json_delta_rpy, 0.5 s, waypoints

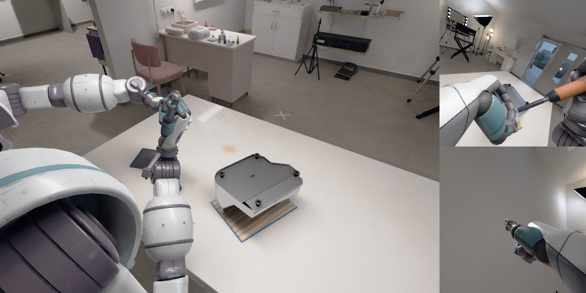R 439 80 564, 7 60 80, 56 -69 46, 0, tips 84 117 98, 32 55 90, 7 56 86. L 544 127 337, -49 -68 -54, -79 61 -5, 0, tips 24 -50 133, 28 -65 135, 9 -56 79. Base. Camera 16 -441 884, 63 46 -63, 58 -81 -1

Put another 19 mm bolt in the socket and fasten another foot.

{"right": {"position": {"x": -0.2, "y": 0.2, "z": 0.9}, "rotation": {"roll": -0.1, "pitch": -0.2, "yaw": 0.0}, "thumb": {"thumb_x": -1.6, "thumb_y": 1.2, "thumb_z": 0.3}, "index": {"index_x": 0.3, "index_y": 0.5, "index_z": -4.6}, "middle": {"middle_x": -0.4, "middle_y": 2.3, "middle_z": -4.0}}, "left": {"position": {"x": -1.6, "y": -2.4, "z": 3.0}, "rotation": {"roll": 0.2, "pitch": -1.0, "yaw": -3.2}, "thumb": {"thumb_x": 1.0, "thumb_y": -4.0, "thumb_z": -2.1}, "index": {"index_x": 0.9, "index_y": 4.7, "index_z": -2.9}, "middle": {"middle_x": 0.0, "middle_y": 0.0, "middle_z": -0.1}}, "base": {"forward": 0.0, "left": -0.1, "turn_left": 0.0}}
